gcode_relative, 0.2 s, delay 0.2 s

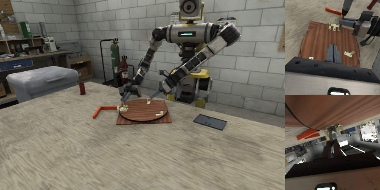R 508 -258 71, 93 3 -36, 0 100 9, 10. L 459 -88 103, 35 -70 -62, -90 -44 -1, 2. Base. Camera 1280 329 481, -80 -47 -37, -49 87 -4

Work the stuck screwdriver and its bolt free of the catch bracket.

T1 G91 G1 X0.5 Y0.2 Z0.4 A0.1 B-0.1 C7.1 S5.6
T2 G91 G1 X0.0 Y0.0 Z0.0 A0.0 B0.0 C0.0 S0.0
